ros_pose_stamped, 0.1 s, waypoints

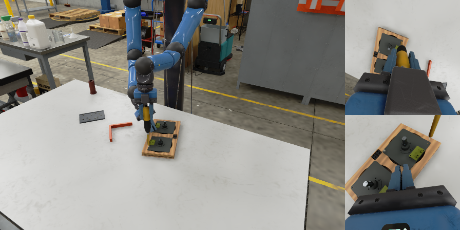R 629 168 58, 37 64 -67, 86 -50 0, 7. L 749 202 224, 15 6 -99, 40 -92 0, 31. Base. Camera 1494 615 791, -78 -30 -55, -37 93 1
right_pose: {position: {x: 0.6291, y: 0.1683, z: 0.0580}, orientation: {x: -0.793, y: -0.455, z: -0.352, w: 0.203}}
right_gripper: {position: 0.0075}
left_pose: {position: {x: 0.7485, y: 0.2024, z: 0.2235}, orientation: {x: -0.976, y: -0.203, z: -0.082, w: 0.016}}
left_gripper: {position: 0.0309}
base: {forward: 0.0000, left: 0.0000, turn_left: 0.000}

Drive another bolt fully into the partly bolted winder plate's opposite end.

right_pose: {position: {x: 0.6287, y: 0.1671, z: 0.0585}, orientation: {x: -0.793, y: -0.455, z: -0.352, w: 0.203}}
right_gripper: {position: 0.0087}
left_pose: {position: {x: 0.7486, y: 0.2025, z: 0.2199}, orientation: {x: -0.976, y: -0.202, z: -0.081, w: 0.012}}
left_gripper: {position: 0.0000}
base: {forward: 0.0000, left: -0.0001, turn_left: -0.001}
